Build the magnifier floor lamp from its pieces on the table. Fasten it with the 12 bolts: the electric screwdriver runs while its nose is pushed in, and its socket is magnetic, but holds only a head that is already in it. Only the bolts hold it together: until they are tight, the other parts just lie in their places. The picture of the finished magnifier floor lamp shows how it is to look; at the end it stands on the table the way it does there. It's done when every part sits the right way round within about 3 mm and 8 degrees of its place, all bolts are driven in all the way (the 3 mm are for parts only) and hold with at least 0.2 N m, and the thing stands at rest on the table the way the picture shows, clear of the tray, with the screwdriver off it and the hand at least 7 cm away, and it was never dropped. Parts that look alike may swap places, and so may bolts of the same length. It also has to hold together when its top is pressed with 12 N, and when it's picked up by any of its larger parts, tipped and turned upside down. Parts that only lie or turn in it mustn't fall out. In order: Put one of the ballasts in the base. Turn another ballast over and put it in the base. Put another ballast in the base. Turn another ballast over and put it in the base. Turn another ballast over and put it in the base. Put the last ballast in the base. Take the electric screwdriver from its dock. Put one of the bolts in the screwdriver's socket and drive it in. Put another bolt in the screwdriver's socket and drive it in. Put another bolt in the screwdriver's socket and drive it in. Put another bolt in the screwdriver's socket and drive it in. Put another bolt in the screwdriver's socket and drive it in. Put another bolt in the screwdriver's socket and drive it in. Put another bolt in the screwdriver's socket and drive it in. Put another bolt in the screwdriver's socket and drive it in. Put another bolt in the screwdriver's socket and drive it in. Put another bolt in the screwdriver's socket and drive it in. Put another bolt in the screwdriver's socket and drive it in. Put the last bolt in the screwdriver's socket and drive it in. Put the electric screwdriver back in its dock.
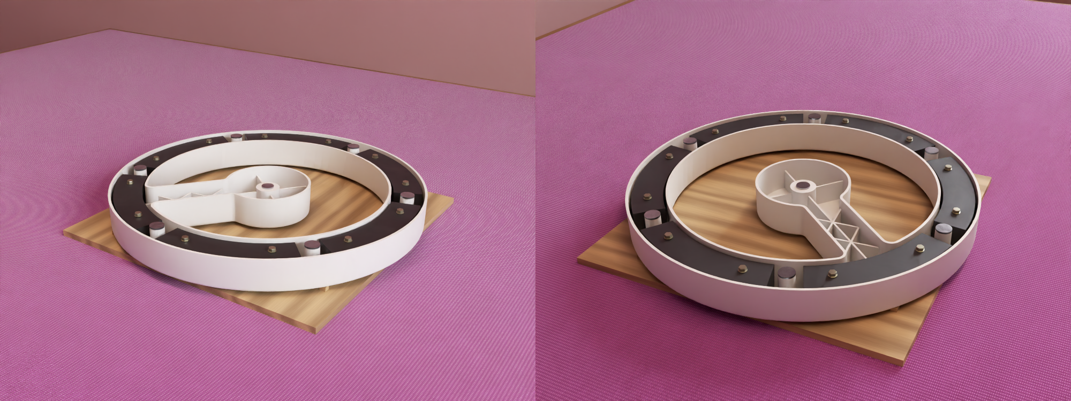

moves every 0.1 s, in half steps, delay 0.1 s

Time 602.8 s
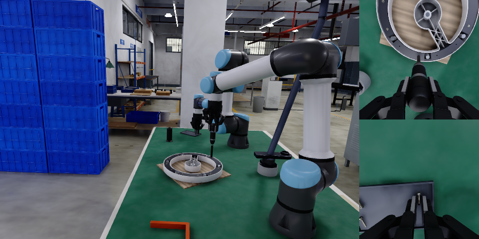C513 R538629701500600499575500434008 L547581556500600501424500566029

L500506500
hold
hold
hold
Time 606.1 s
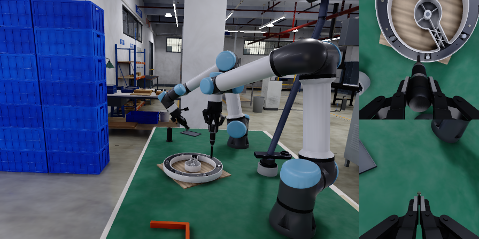C513 R514606649567574494523472407002 L547582556500600501424500565029

R458482412503522466500
R458482410503522466500 L500508498
R458482410503524464500 L500508498
R456482411503524464500
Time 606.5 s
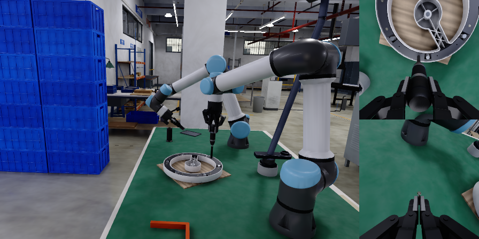C513 R505602630581557485502473404002 L547583556500600501424499565029

R456482411501524464500 L498510500
R458480412501524466500
R456482409503524464500
R456482409503524464500
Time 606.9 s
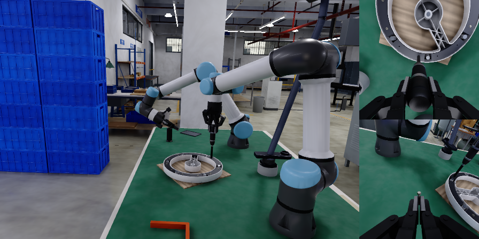C513 R496597611589537473480478404002 L547583556500600501424500565029

R456482411503524464500
R456482411503524464500 L500510498
R456482409503524464500
R458482416503522466500
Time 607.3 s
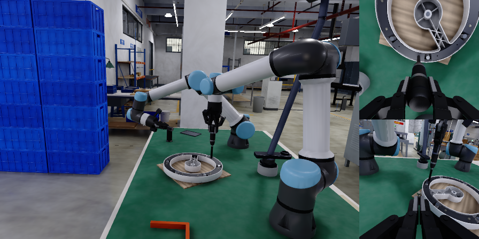C513 R487593592590516460461489408002 L547583556500600501424500565029

R460484420503522468500
R468488439502518474500
R478494456502514482500
R488496477499508490500
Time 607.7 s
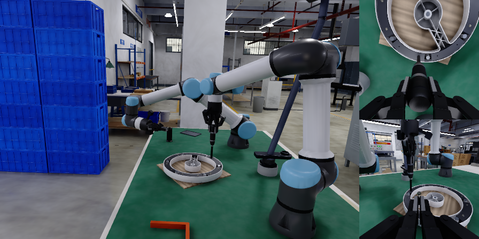C513 R480590579587502450450499413002 L547583556500600501424500565029

R495500491499504494500
hold
R498502500
hold
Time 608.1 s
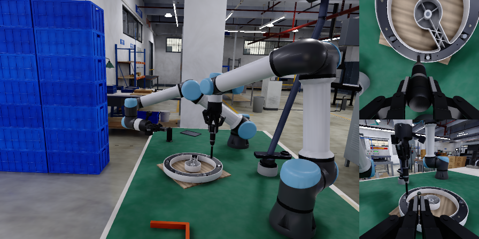C513 R479589577586499448448500414002 L547583556500600501424500565029

hold
hold
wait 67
L498506500
R500500500500500500507 L498498500
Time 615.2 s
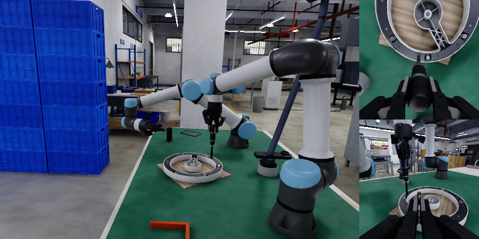C513 R479590577586500448448500414002 L547583556500600501424500566029

L498486500
L494470501
L483448506
L471432511
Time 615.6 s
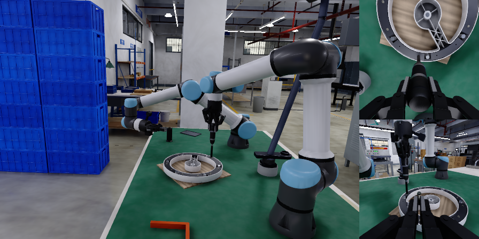C513 R479590577586499448448500414002 L546578557500600501424499566029

L454424516
L440424520
L426428521
L420434520
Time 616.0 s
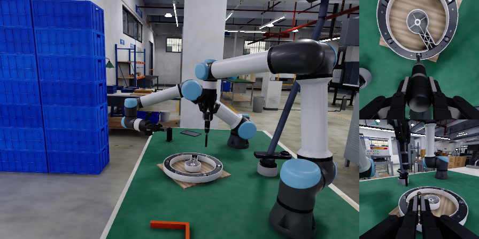C513 R479590577586500448448500414002 L535562560500600501424499566029

L415438524
L409440527
L409446527
L407448525
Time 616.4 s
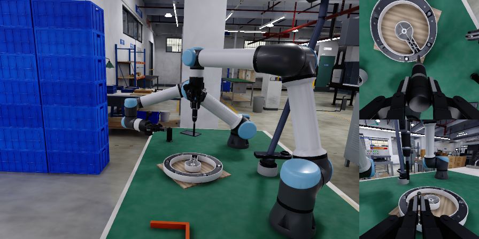C513 R479590577586500448448500414002 L516549566500600501424500566029

L405456525
L399462526
L403470527
L413480526
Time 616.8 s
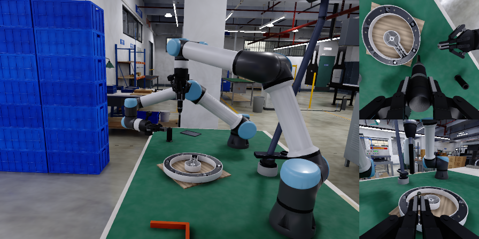C513 R479590577586500448448500414002 L495540571500600500424500565029

L427496523
L446512517
L471520509
L488518503
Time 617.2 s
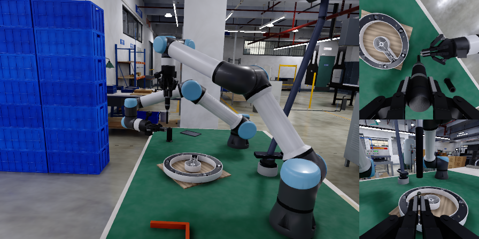C513 R479590577586500448448500414002 L481540575500600500424500565029

L496510500
hold
L500498500
hold
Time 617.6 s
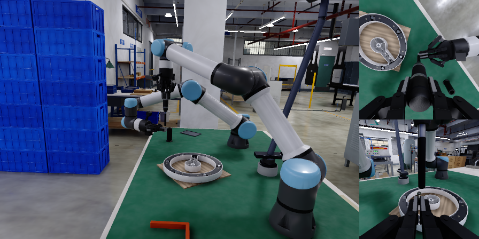C513 R479590577586499448448500414002 L480542576500600501424499565029

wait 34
L500500500
L502502502
L504504502
L504504502
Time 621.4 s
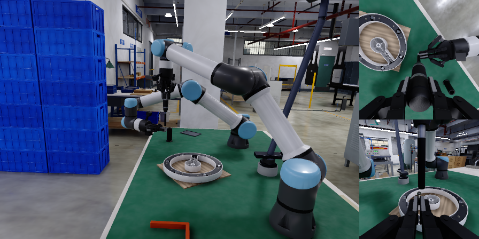C513 R479590577586500448448500414002 L481543576500600501424500565029

L502506502
L502508502
L500508502
L500510500
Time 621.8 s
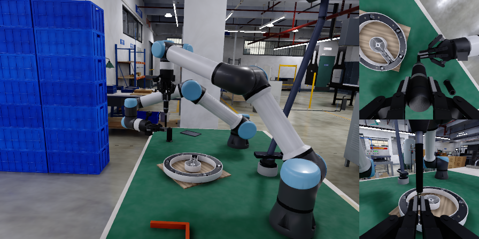C513 R479590577586500448448500414003 L481544576500600501424499565029

L500514500
R500498500 L500512500
R500496500500500500500 L500512500
hold
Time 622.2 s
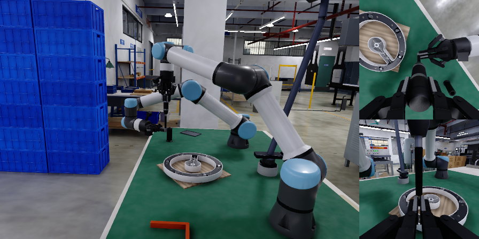C513 R479590577586500448448500414003 L481546576499600501424499565029

hold
L500504500
L500502500
L500498500
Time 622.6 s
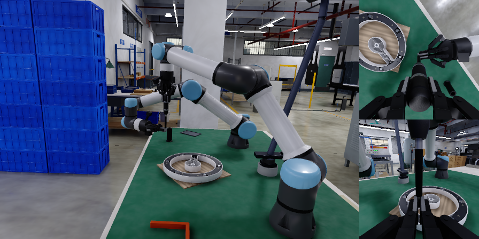C513 R479590577586500448448500414002 L481546576499600501424499566029

L500498500
L500498500
hold
hold
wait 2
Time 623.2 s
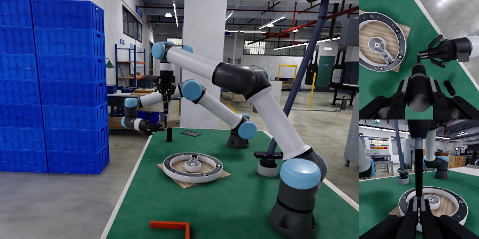C513 R479589577586500448448500414002 L481545576500600501424499565029

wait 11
R500500500500500500514
R500500500500500500503
hold
R496502504 L502498498
R491502511502502500500 L504498496
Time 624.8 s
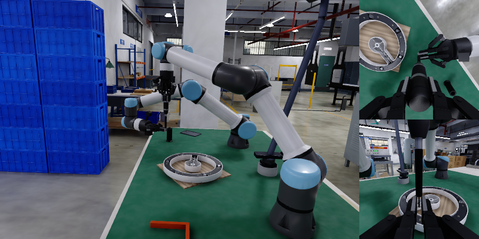C513 R479589577586500448448500414008 L481545576500600501424499565029

R487504529508506503500 L515496491
R489506549516512504500 L530498483
R503512569524516506500 L555506471
R518518584529520509500 L574518461
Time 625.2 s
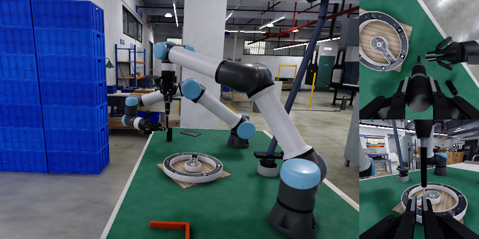C513 R477591585582506443443506418008 L486546573500600501424499565029

R527518595533522509500 L587524456
R530518601533524509500 L591528454
R533516600535524511500 L591528451
R533518600535522511500 L593528449
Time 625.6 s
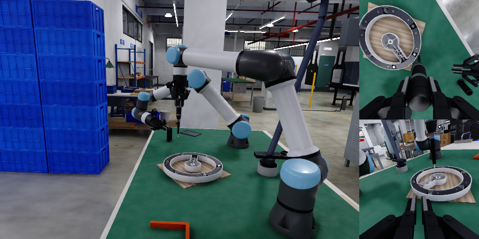C513 R483595606571524433429521432008 L505552564500600501424499565029

R533520596535522511500 L591530451
R533522598535522511500 L593532451
R533520600537522512500 L593530455
R535522600537522510500 L592530461
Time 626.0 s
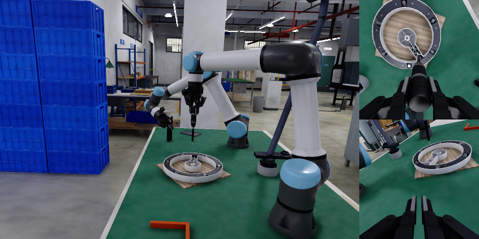C513 R490600627556545431417530452008 L525559553500600501424499565029

R537520598537522510500 L594530459
R537520596535522509500 L595530457
R535518598535522509500 L582532462
R534520602537522510500 L567536468
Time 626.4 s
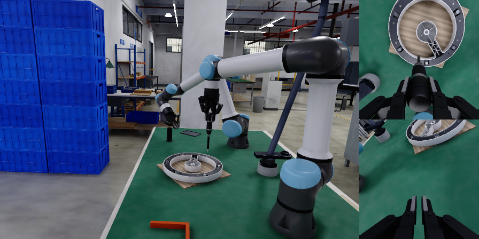C513 R498605649541565436409534476008 L545566544499600501424499566029

R534520604537522510500 L546534476
R530520601535522509500 L528528483
R530520605537522510500 L513520491
R530518605537522510500 L504510498
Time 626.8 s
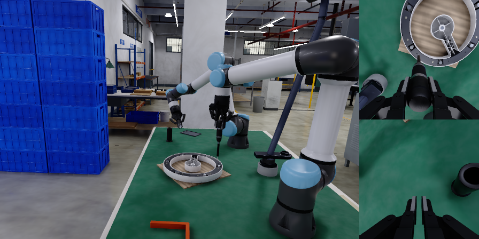C513 R506609671526582449405531502008 L554574539500600501424500565029

R530516605535522509500
R530518605535522509500 L500500500
R532520606535522507500
R536518606537522508500
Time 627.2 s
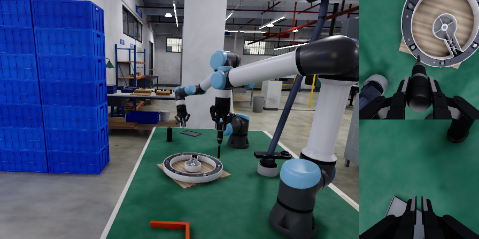C513 R513613694512594467406521525008 L554575539500600501424499565029

R532520602537522508500
R525522593535522509500
R521528576529518507500
R517532556526514504500
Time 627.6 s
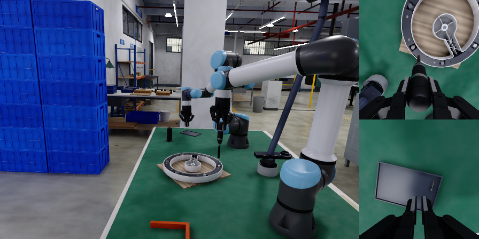C513 R519618715503599490411507545008 L554575539500600501424499565029

R509530531518510504500
R503522512510504503500
R498512502
R498504500
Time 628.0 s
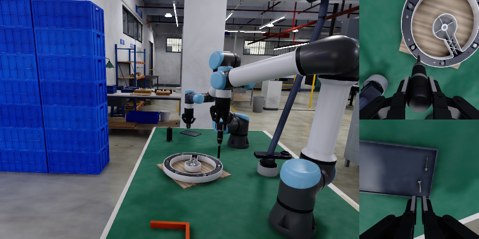C513 R522623721500600500414500551008 L554575539500600501424499566029

hold
hold
hold
hold
hold
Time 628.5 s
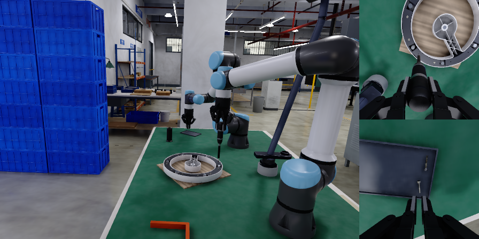C513 R521624721500600500414500551008 L554575539500600501424499565029

hold
hold
hold
hold
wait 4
